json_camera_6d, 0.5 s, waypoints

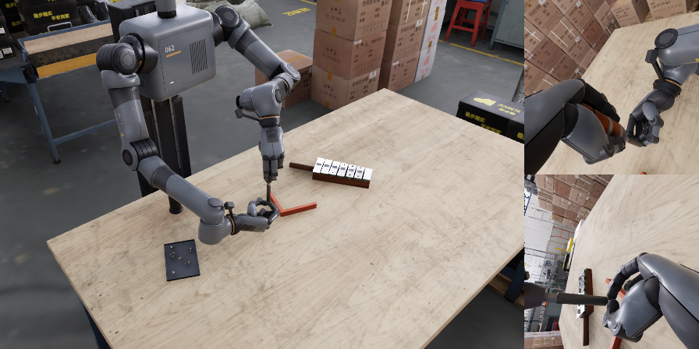R 20 90 1399, 38 -61 69, 83 55 3, 0, tips 18 40 107, 25 53 109, 6 44 66, -13 42 59. L 17 -7 1322, 0 79 62, -16 -61 78, 21, tips 17 -27 123, 25 -64 125, 6 -65 124, -14 -43 56. Base. Camera 991, -1 -81 -59
{"right": {"position": [0.020, 0.090, 1.399], "rotation": [0.399, -0.565, -0.722, 0.834, 0.551, 0.030], "gripper": 0.000, "thumb": [0.018, 0.040, 0.107], "index": [0.025, 0.053, 0.109], "middle": [0.006, 0.044, 0.066], "ring": [-0.013, 0.042, 0.059]}, "left": {"position": [0.017, -0.007, 1.322], "rotation": [-0.987, 0.098, -0.126, -0.160, -0.609, 0.777], "gripper": 0.021, "thumb": [0.017, -0.027, 0.123], "index": [0.025, -0.064, 0.125], "middle": [0.006, -0.065, 0.124], "ring": [-0.014, -0.043, 0.056]}, "base": [0.000, 0.000, 0.000]}

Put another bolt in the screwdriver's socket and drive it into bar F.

{"right": {"position": [0.020, 0.089, 1.398], "rotation": [0.399, -0.565, -0.722, 0.834, 0.551, 0.029], "gripper": 0.000, "thumb": [0.019, 0.043, 0.105], "index": [0.025, 0.050, 0.106], "middle": [0.006, 0.044, 0.066], "ring": [-0.014, 0.042, 0.059]}, "left": {"position": [0.017, -0.006, 1.321], "rotation": [-0.990, 0.087, -0.112, -0.142, -0.610, 0.779], "gripper": 0.006, "thumb": [0.021, -0.060, 0.110], "index": [0.024, -0.048, 0.119], "middle": [0.006, -0.050, 0.118], "ring": [-0.013, -0.042, 0.056]}, "base": [0.000, 0.000, 0.000]}
